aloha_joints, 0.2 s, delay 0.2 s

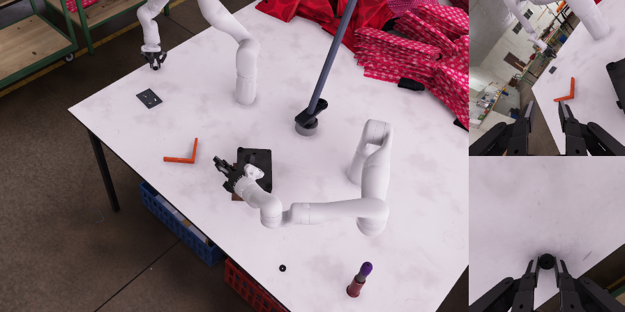R joints -62 45 13 97 -14 40 127, 229 -793 28, 0 0 -100, 71 -70 0, 24. L joints -28 83 -82 79 4 53 137, 553 2 241, -23 -94 -24, -59 33 -74, 37. Camera 1298 722 1573, -47 -42 -78, -69 72 3
[-0.485, 1.454, -1.434, 1.377, 0.077, 0.926, 2.390, 0.44, -1.083, 0.792, 0.219, 1.686, -0.242, 0.694, 2.213, 0.28]

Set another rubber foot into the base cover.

[-0.521, 1.619, -1.496, 1.516, 0.015, 0.619, 2.432, 0.44, -1.083, 0.792, 0.220, 1.686, -0.241, 0.694, 2.212, 0.21]
